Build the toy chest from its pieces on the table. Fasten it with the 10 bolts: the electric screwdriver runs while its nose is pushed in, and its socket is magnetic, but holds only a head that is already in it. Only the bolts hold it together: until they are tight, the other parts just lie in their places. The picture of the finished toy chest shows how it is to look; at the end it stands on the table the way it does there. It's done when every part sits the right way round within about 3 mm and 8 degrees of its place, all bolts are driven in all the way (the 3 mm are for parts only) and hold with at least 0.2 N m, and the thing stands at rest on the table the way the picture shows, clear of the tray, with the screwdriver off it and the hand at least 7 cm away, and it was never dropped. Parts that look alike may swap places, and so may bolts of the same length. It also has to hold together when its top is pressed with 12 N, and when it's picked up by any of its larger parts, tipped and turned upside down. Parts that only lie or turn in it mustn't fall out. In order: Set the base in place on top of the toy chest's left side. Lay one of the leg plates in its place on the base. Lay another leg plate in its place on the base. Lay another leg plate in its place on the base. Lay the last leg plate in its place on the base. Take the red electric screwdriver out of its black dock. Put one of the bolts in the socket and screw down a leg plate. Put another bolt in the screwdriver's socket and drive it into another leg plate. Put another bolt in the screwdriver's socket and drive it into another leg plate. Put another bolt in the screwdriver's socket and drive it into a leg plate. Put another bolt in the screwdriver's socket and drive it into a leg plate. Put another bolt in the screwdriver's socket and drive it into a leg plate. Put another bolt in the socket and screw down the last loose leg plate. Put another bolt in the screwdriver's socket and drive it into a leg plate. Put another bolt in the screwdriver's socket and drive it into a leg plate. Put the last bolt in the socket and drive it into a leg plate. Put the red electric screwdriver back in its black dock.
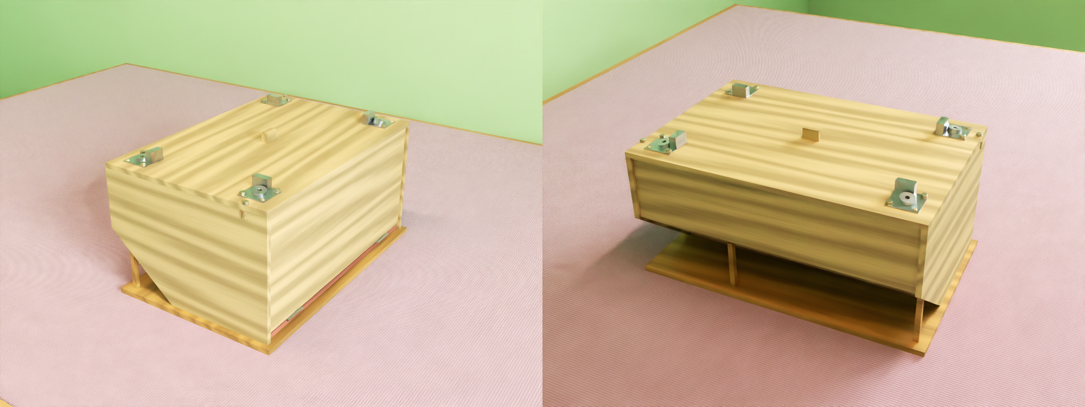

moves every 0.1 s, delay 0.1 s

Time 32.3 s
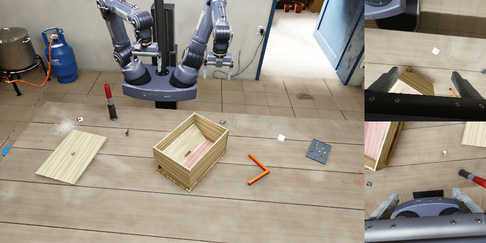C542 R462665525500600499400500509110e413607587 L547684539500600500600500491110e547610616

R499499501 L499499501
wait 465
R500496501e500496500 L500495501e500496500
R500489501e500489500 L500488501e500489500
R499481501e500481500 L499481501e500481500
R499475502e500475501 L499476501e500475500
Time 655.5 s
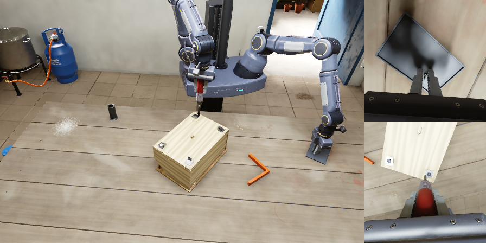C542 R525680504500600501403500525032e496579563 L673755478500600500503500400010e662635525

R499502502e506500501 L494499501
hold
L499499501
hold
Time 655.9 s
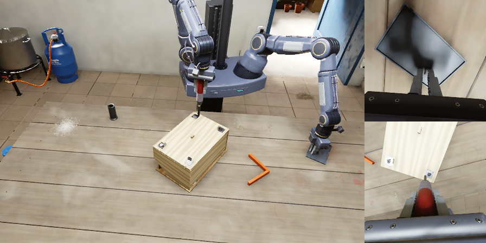C542 R524680504500600501403500525032e497579563 L671755478500600500503500400010e661634524

hold
hold
hold
hold
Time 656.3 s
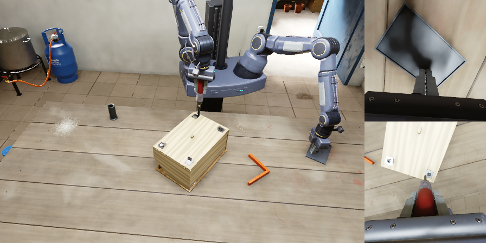C542 R524680504500600501403500526032e497579563 L671755478500600500503500400002e661634524

hold
R500502501
L499494501
R499502501 L499488500
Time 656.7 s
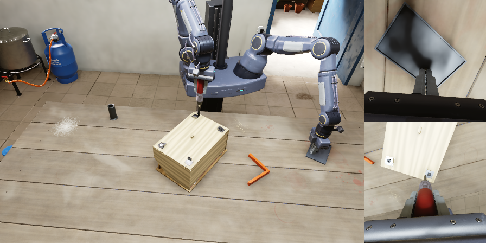C542 R524680504500600501403500525032e497579563 L671755478500600500503500400002e661634524

L494481500499495502500
R499502502 L487477501499487505500
L479481501499479508500
L473486500499473512500
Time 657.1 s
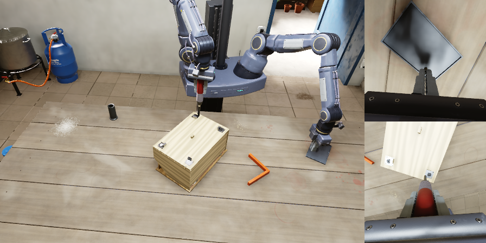C542 R524681504500600501403500525032e498578563 L668749478497600499512499401002e660629527

L469490500501471514500
L469491501502469514500
R499502501 L469491500503470514500
L468491500504469515500
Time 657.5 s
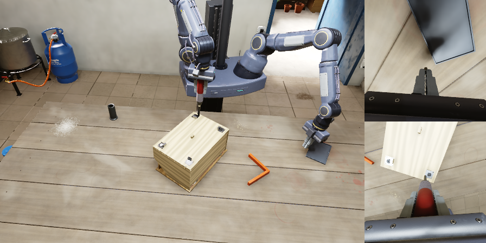C542 R524681504500600501403500525032e498578563 L656744478480598495551505414002e661625529

R500502502 L469490500506471515500
R500502502 L468490501508471516500
L469490501509472516500
L468490502510472516500e501499501
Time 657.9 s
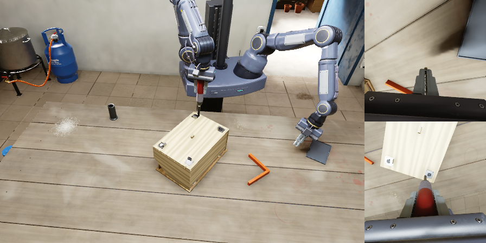C542 R525681504500600501403500525032e498578563 L643740477463592490579526445002e662624531

R499502502 L468489501511473517500
R499503502 L469489501512474517500
L470490501513475517500
L468489502515475518500
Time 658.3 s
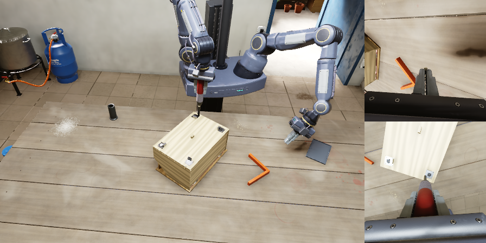C542 R524681504500600501403500525032e498578563 L630736477447583486584551484002e663624532

L469489501516476518500
L470489501517477518500
L469489501518478518500
R499502501 L470489501518480518500
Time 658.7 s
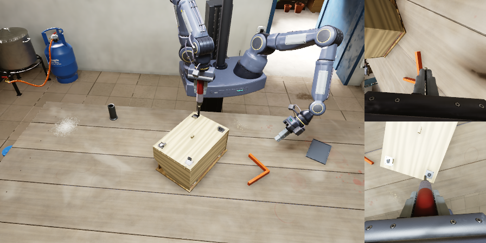C542 R524681504500600501403500526032e498578563 L617732478432571482566570527002e664625532

L469489501520481519500
R499503502 L470489501521482520500
L470489502521483520500
L471489502522484519500
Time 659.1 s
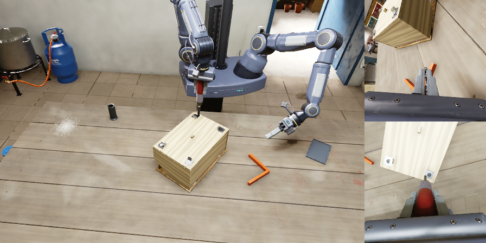C542 R524682504500600501403500526032e499578562 L604728478420556479533571563002e665628530

L470488501523485519500
L470488500524486520500
L470488501524488520500e495513491
L471488502525490521500
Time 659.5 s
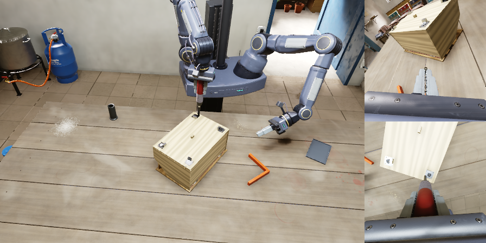C542 R524682504500600501403500526032e498578562 L592723478411540476499550587002e665633528

R499503502 L472488502524492520500
L474489501523493518500
L479491501518495514500
L485494501512497510500
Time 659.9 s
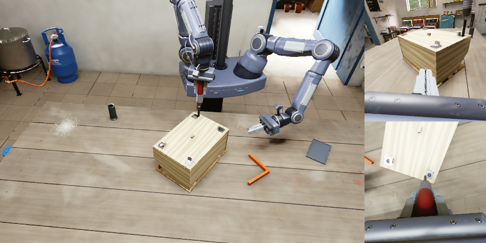C542 R524682504500600501403500525031e498579563 L581719478406522475477513597002e663639524

L493497501506498505500
hold
hold
hold
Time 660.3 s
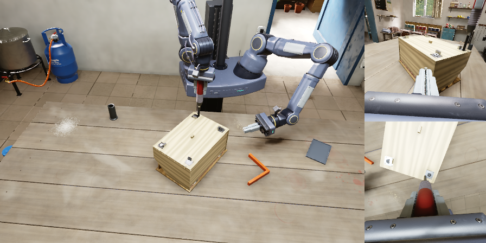C542 R524682504500600501403500525031e498579563 L577717478405516474474499596002e662642523

hold
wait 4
R500498501
R500492501
R505485499
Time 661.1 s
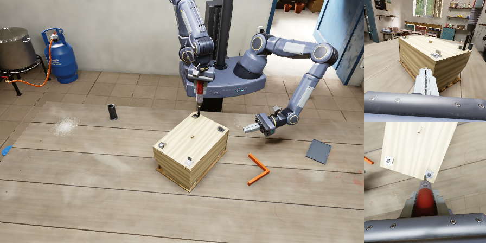C542 R524681504500600501403500525031e498579563 L577717478405516474474499596002e662641523

R512478495
R525478488
R537484482
R544489478
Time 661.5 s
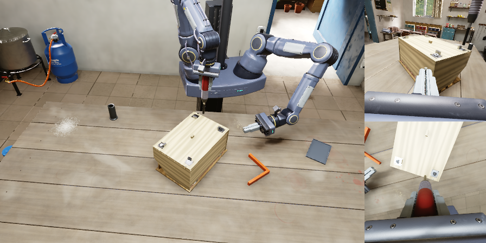C542 R532674500500600501403500526031e500578563 L577717478405516474474499596002e662641523

R547490477
R547490478
R546491479
R546491478499500499500
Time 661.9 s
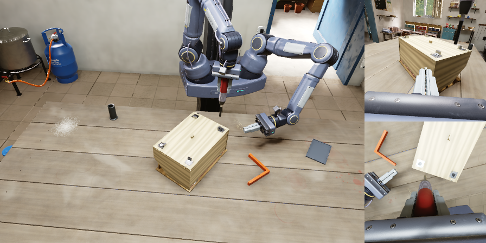C542 R551670490500600501403500526031e520578556 L577717478405516474474499596002e662641523

R548491477
R546491478
R541492480
R528497487 L499499501
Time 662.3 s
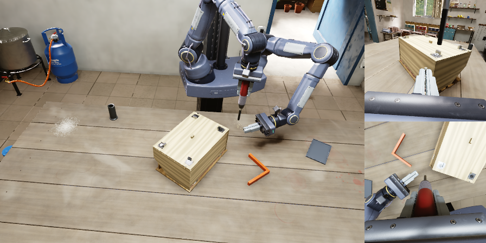C542 R571667481500600501403500526031e536583548 L577717478405516474474499596002e662641523

R513504494
R503504499
R499501501
hold
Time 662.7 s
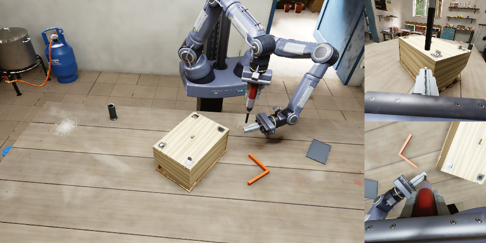C542 R577668478501600500403500526031e542586544 L577717478405516474474499596002e662641523

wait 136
R499500501
R499504501
R500509501
R500513501e508503497
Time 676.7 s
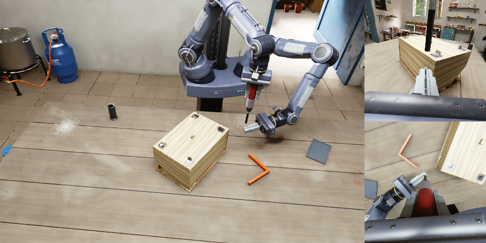C542 R577669478501600500403500526031e542586544 L577717478405516474474499596002e662641523

R500515501
R499511502
R499507502
R499503501
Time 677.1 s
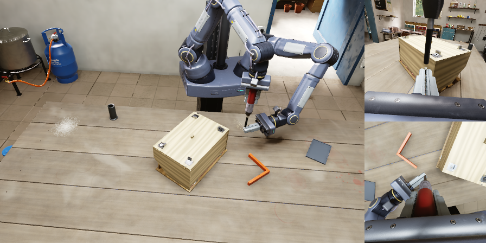C542 R577675478500600501403500526031e545587544 L577717478405516474474499596002e662641523

R499502501
hold
hold
hold
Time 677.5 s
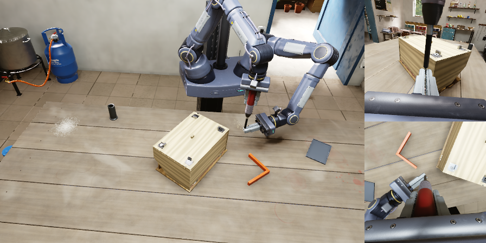C542 R577677478501600500403500526031e545587543 L577717478405516474474499596002e662641523

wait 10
R499499501
R499500502
R499501502
R499501502
R499502501
R499503501
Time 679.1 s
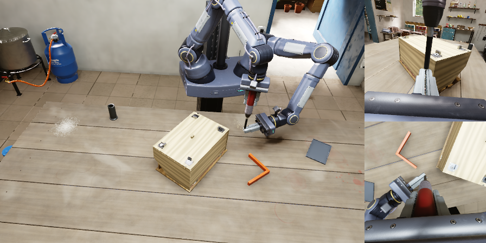C542 R577677479501600500403500526031e545587543 L577717478405516474474499596002e662641523

R499504501
R499505501
R499505501
hold
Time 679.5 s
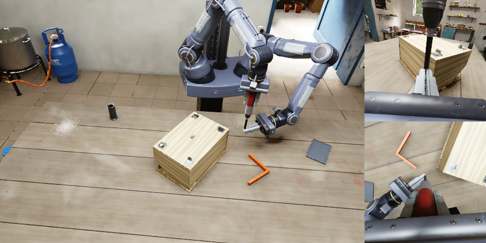C542 R577679478501600500403500526031e546588543 L577718478405517474474499596002e662641523

R499503502
R499503502
R499501502
R499500502
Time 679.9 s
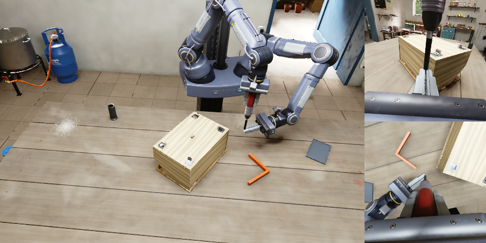C542 R577679478500600500403500525031e546588543 L577718478405517474474499597002e662641523

R499499502
R499499502
R499498502
hold
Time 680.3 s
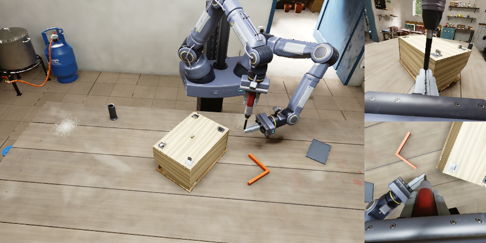C542 R577678478500600500403500526031e546588543 L577717478405516474474499596001e662641523

hold
hold
hold
hold
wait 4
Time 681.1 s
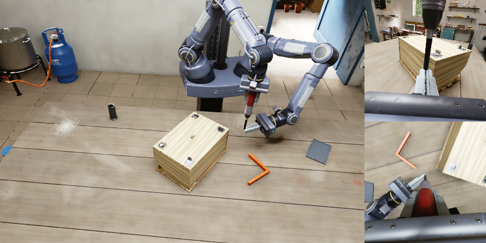C542 R577678479500600500403500526031e545587543 L577717478405516474474499596001e662641523

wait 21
L499499501500500500514
R500500501 L499499501500500500513
hold
hold
L499498501
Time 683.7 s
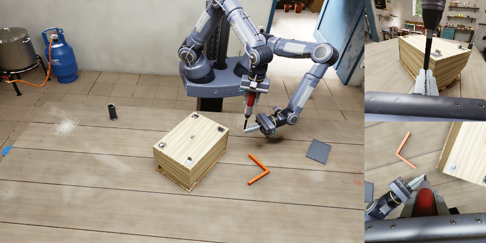C542 R577678479500600500403500526031e546588543 L577717478405516474474499596008e662641523

hold
R499496501 L501500501
R498492501 L506501502
R495487502 L512501504
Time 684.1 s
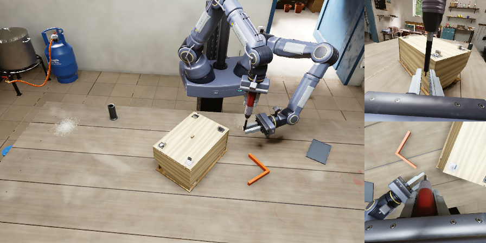C542 R577679479501600501403500526031e546588543 L577717478405516474474499596014e662641523

R485485506 L521501507
R474485511 L525502508
R463487516 L518502505500500496500
R456490519 L510502501500501491500
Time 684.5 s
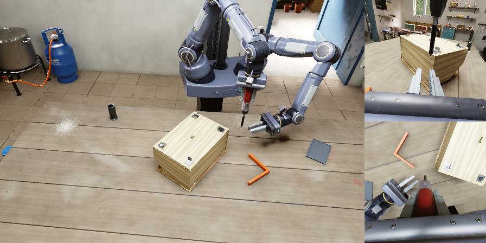C542 R572674481501600500403501526031e540584546 L585718480405516474474499596014e666640526

R453492520 L508503499500502483500
R452493520 L512505498501502475500
R453495520e464492517 L516506497501503471500
R453497520 L518506497501504469500
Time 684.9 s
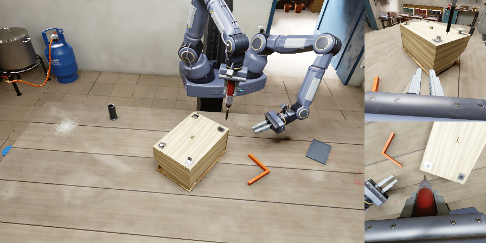C542 R553671488501600500403501526031e524579553 L590720480410537476476504597014e661629527

R454499520 L519506497501505468500
R453501520 L519505497502505468500
R453502520 L521504497503506469500
R456502518 L521503498503506469500
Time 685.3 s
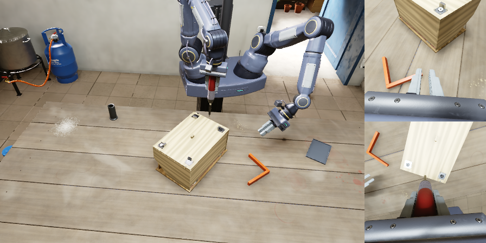C542 R534671496501600500403501526031e505577561 L598722478434573483486511598014e645611528

R463503515 L522503498504507469500
R472505512500499501500 L521502498505507470500
R483506508 L522502498506508471500
R492506504500500500500 L520501499506507474500
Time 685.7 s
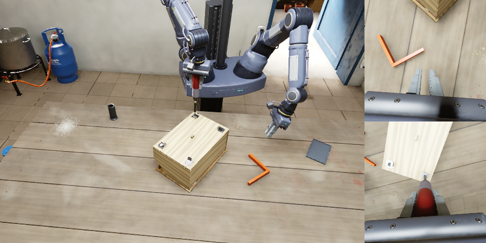C542 R518673502501600500403501525031e486581566 L607723477470595492500508600014e620604527

R498507502 L515501500504505481500
R500506502 L510500501503503487500
hold
R501499501 L502500501
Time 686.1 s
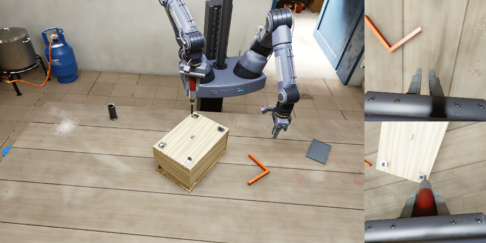C542 R516677503501600501403501525031e485582566 L614723476498600500509501600014e602605526

hold
hold
hold
hold
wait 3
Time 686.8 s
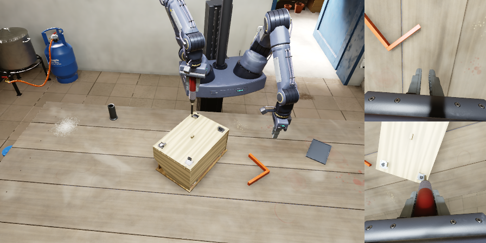C542 R516677503501600500403501525031e486581566 L614724476500600500509500600014e601605526

hold
hold
hold
hold
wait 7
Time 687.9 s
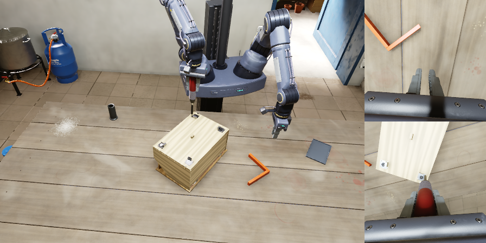C542 R516677503501600500403501525031e486581566 L614724476500600500509500600014e601605526

hold
hold
hold
hold
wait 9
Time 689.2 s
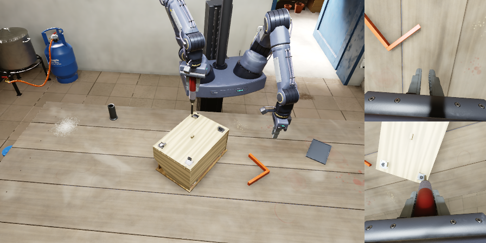C542 R516677503501600500403501525031e486581566 L614724476500600500509500600014e601605526

hold
hold
hold
hold
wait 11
